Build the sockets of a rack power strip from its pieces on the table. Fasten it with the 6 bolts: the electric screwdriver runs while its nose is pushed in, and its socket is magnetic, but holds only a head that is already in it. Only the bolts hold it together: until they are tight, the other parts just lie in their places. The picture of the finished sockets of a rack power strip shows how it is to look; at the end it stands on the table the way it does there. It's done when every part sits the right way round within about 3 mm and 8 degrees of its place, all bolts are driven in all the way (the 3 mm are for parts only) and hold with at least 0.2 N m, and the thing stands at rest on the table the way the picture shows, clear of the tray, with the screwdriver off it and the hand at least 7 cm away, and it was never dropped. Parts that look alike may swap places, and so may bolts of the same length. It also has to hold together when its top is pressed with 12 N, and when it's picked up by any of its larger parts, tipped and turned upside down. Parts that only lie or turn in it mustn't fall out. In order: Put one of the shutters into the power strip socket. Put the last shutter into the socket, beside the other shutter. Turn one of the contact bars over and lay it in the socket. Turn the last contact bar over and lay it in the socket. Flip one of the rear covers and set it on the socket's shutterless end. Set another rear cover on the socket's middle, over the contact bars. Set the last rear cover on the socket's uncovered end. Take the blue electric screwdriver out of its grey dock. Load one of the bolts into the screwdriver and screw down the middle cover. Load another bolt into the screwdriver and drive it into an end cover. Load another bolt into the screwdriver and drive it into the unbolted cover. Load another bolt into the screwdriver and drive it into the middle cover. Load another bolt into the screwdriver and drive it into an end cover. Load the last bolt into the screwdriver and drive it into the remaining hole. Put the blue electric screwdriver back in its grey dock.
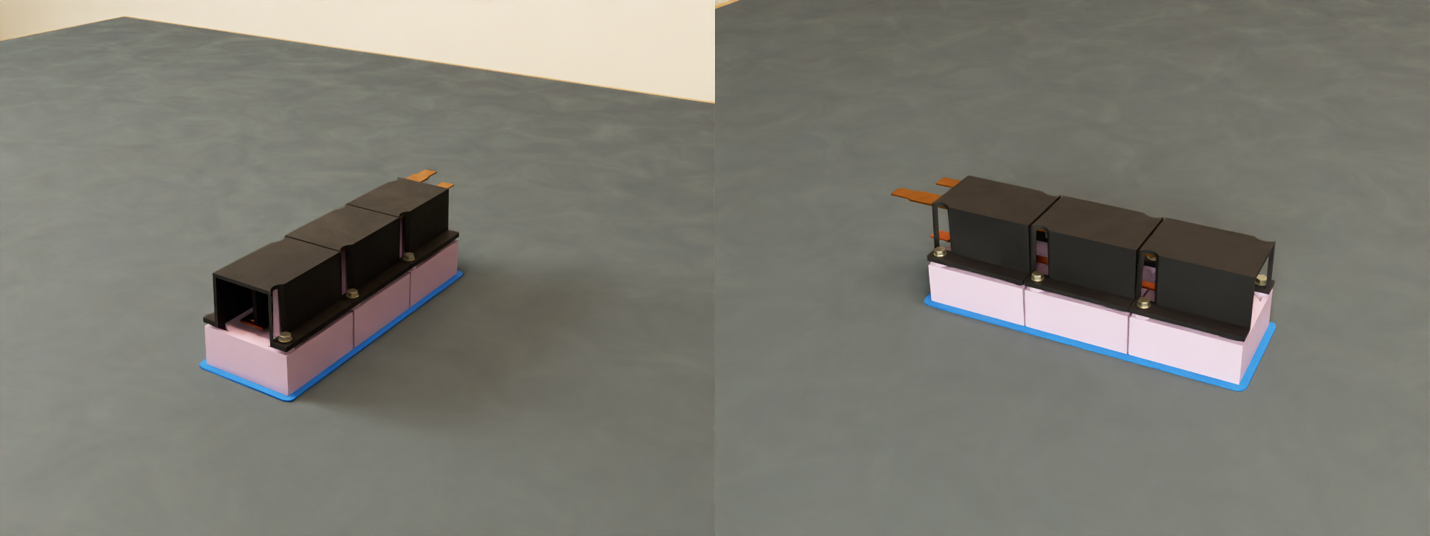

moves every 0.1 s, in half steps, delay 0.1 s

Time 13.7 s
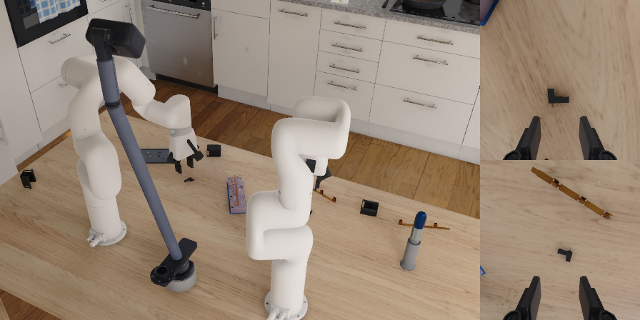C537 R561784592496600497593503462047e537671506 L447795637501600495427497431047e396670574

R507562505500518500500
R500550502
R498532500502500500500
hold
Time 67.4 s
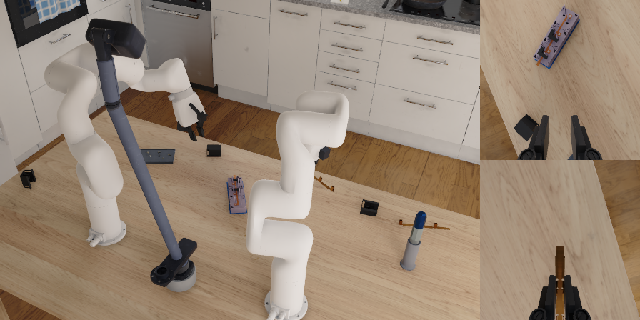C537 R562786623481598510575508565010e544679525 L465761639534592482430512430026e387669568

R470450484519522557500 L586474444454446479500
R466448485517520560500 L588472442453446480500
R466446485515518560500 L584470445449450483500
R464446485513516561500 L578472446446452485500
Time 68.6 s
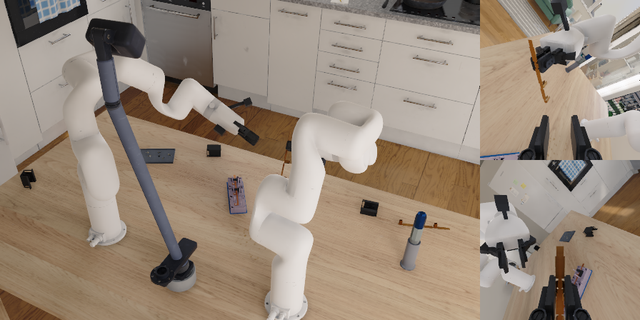C537 R543752613411510545536576554010e556677517 L515743607582539458504424435026e396669571

R471452482507498560500 L513494495487494497500
R477458487507498552500 L505496497
R484468491505498540500
R490480494504496526500
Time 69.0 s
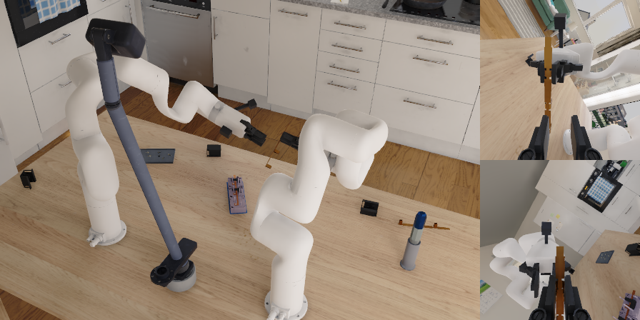C537 R537742610414474544504582557010e560680520 L518742605584534458504418442026e397669571

R497490497
hold
R500500500500500502500
hold
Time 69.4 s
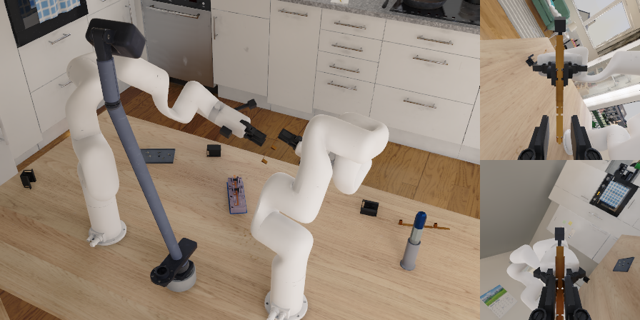C537 R537740610416466543497581558010e561681521 L518742606584534458504419442026e397669571

hold
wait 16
L503500497
L507502496
L516508490
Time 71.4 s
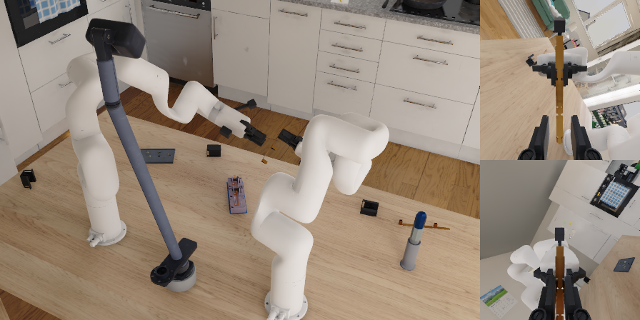C537 R537740609416466543496581558010e561682521 L518742605584534458504419442026e397670571

L524512487
L529514483
L528512488
L521510491
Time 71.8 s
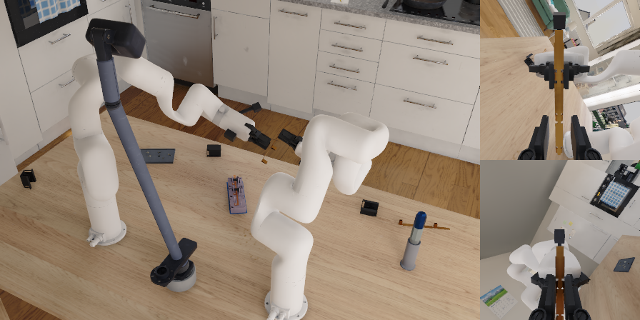C537 R537740610416466543496581558010e561682521 L523744603584534458504419442026e401670573

L513504493
hold
hold
L500500498500500500474
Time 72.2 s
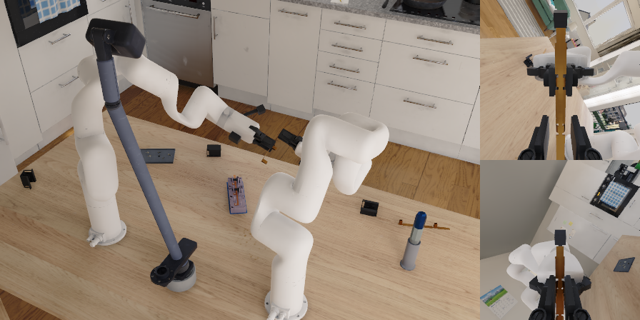C537 R537740609416466543496581558010e561682521 L525745602584534458504419442026e402671573

hold
hold
hold
hold
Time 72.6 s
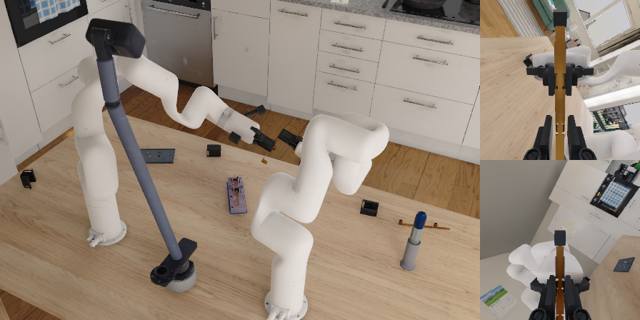C537 R537740609416466543496581558010e561682521 L525745602584534458504419442011e402671573

hold
hold
hold
hold
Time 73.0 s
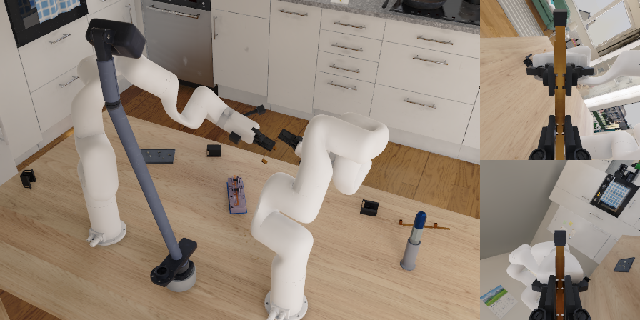C537 R537740609416466543496581558010e561682521 L525745602584534458504419442010e402671573

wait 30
R500500500500500500516
hold
hold
hold
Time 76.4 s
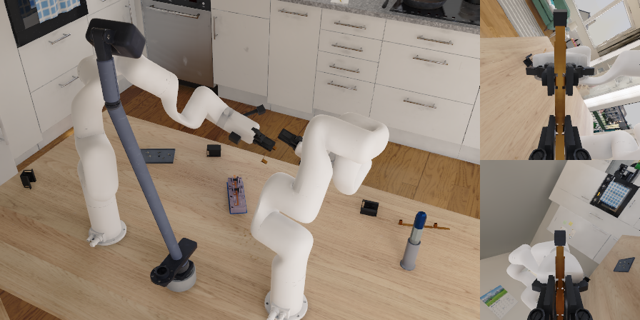C537 R537740610416466543496581558021e561682521 L525745602584534458504419442010e402671573

hold
R511504495
R528512488
R556522475501502494500
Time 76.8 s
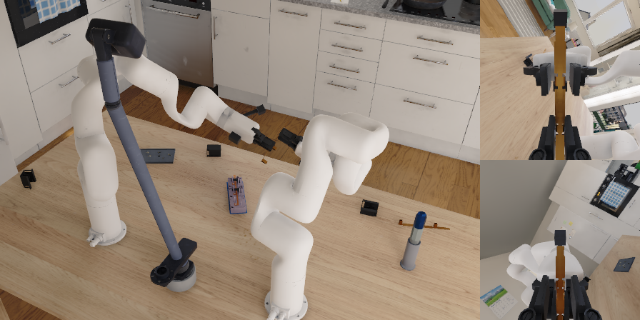C537 R538741609416466543496581558026e562682521 L525745602584534458504419442010e402671573

R575526467502502483500e518506498
R589530468503504469500 L484498510499498506500
R590532470505504458500 L465500520497496515500
R591530474508504451500 L456514524493490532500
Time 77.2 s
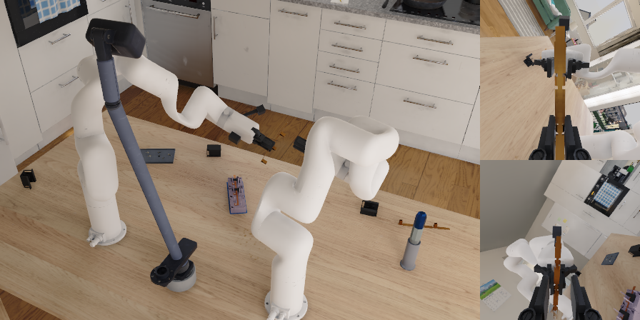C537 R554747603413478544510580560026e565683519 L523745603583536459507418443010e400670572

R591532474507502447500 L458540513489484552500
R592530474506500445500 L461552509489476564500
R594532473507498447500 L463552510492472565500
R592532472507496449500 L463552508494468565500
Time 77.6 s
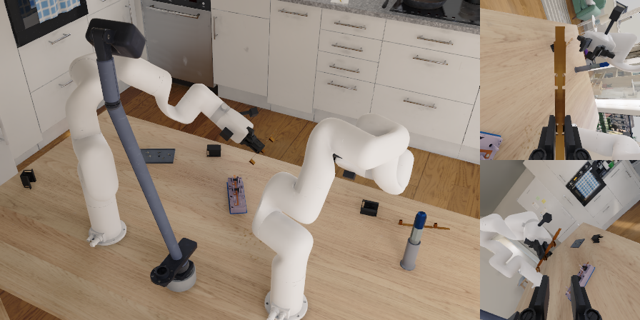C537 R573753597411509545539567563026e567682516 L514753606570562465544424453010e397669570

R592532472507492447500 L461552509498464564500
R596530473507490447500 L459552509501462561500
R597528477505488448500 L458554513505460558500
R597530475503488448500 L456554514507458558500
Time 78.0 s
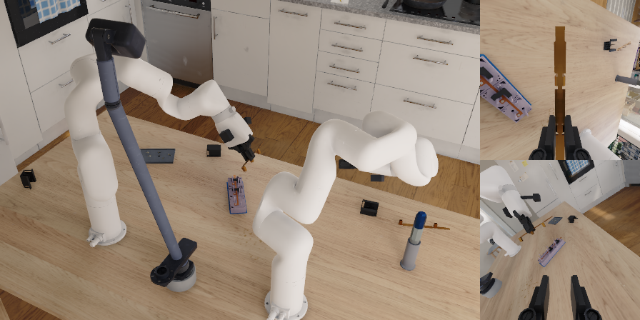C537 R593760591418538542556545569026e569683516 L506764608544587479582451471010e398670570

R595532475503486450500 L457552511510456555500
R595536475501482451500 L460552513514456552500
R599534476501480449500 L464556512515458548500
R597530477499478451500 L475560508512470534500
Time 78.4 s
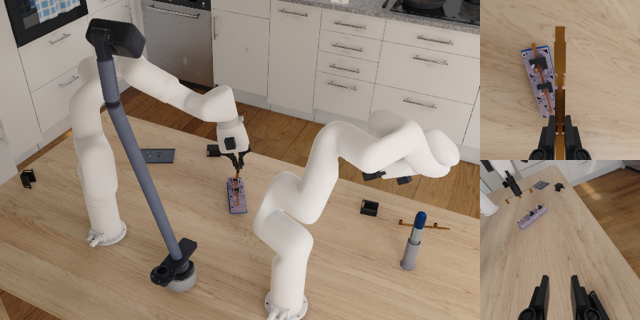C537 R614767586432565534560522577026e571685517 L497775611512599494599487498010e404671572

R591532474498478453500 L486564503508484519500e544514507
R590530472496476452500 L492558502504492509500
R592530472494476452500 L498540500
R591532474492474455500e500512520 L500520500
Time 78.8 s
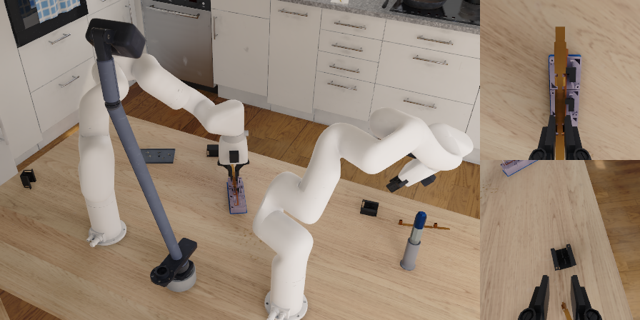C537 R634773580453585524551504586026e573687519 L494787612500600500600500510010e412673573

R591532474490472455500 L498510498
R589528474489470457500 L500500500
R594530471486470456500
R585536477487472460500
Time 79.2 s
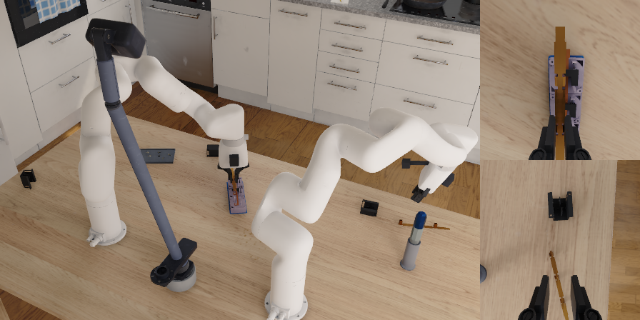C537 R653779574478597510532497595026e574690523 L494789612500600500600500510010e412673573

R576538483486476466500
R550548487491484475500
R525560492495490485500
R507558496
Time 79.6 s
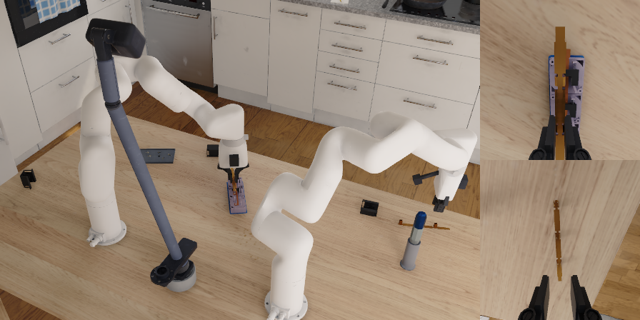C537 R667788570498600501516499599026e577694526 L494789612500600500600500510010e412673573

R502544502
R502522502
hold
hold
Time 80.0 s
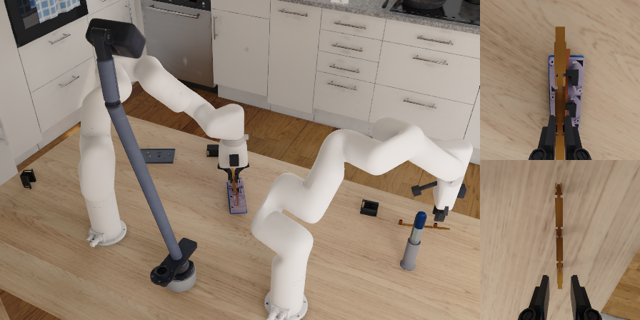C537 R668795570500600500515500599026e578697527 L494789612500600500600500510010e412673573

hold
R500500500
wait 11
L500504500
L500508500
L500518500500500502500
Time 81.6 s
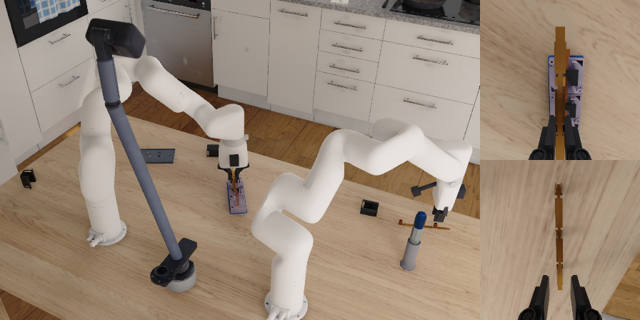C537 R668795570500600500515500599026e578696527 L494790612500600500600500510010e412674574

L500524500
L500524498
L500518498
L500510500
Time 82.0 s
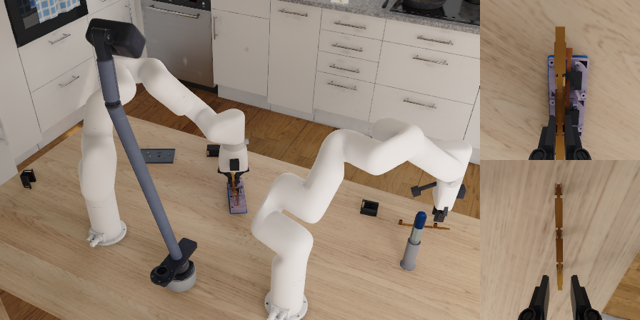C537 R668795570500600500515500599026e578696527 L494794612499600500600501510010e415675574

hold
L500502500
hold
hold
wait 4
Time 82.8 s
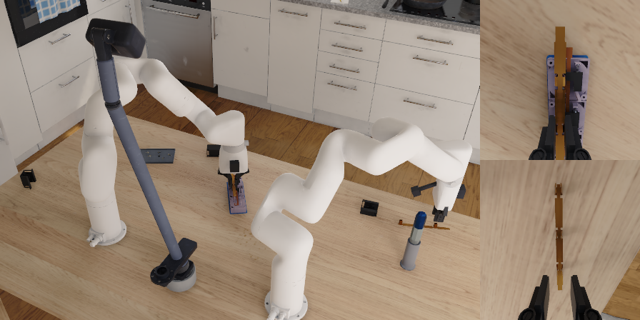C537 R668795570500600501515500599026e578696527 L494795612499600500600501510010e415675575

hold
hold
hold
hold
hold
hold
hold
hold
L498498500
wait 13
L500500500500500500515
L500500500500500500508
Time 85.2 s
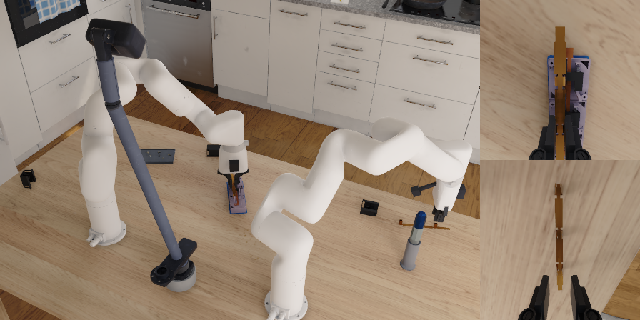C537 R668795570500600501515500599026e578696527 L494795612499600500600501510010e415675574

hold
hold
hold
hold
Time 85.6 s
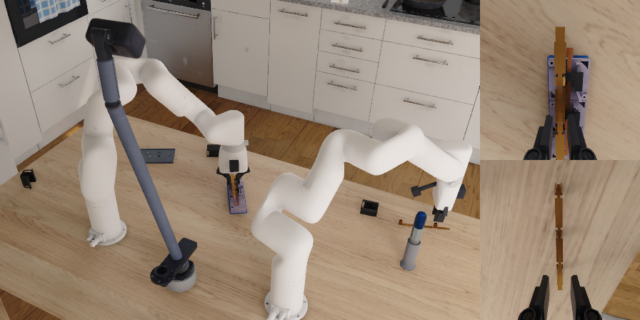C537 R668795570500600501515500599026e578696527 L494795612499600500600501510018e415675574

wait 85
R496500501 L500498500
R484498501 L500490500
R466498505 L500478500
R447498510500498500500 L502462500
R437500510 L502450500
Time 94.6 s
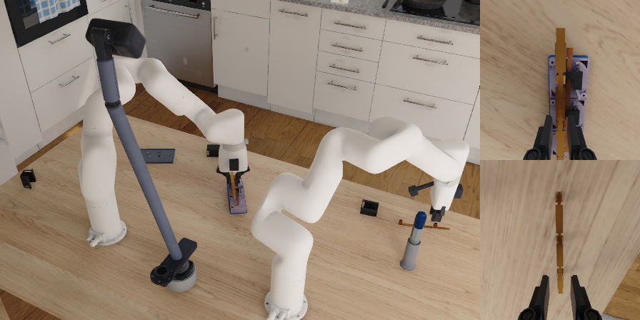C537 R663795571500600501515499599026e574693527 L494792612499600500600501510018e413674574

R446498508498498500500 L500444500
R470498504 L496452501
R486500501 L497466503
L498478502
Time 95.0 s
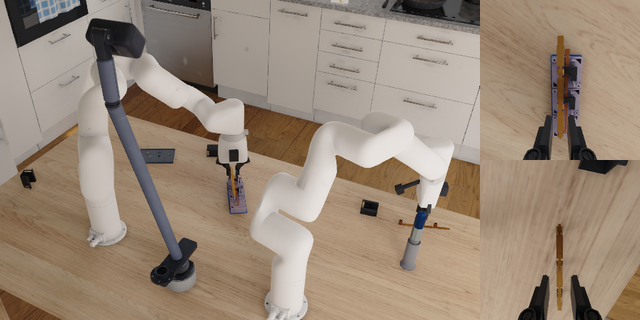C537 R654795572500600500514500599026e570689526 L494781612500600500600500510018e408672572

hold
hold
hold
hold
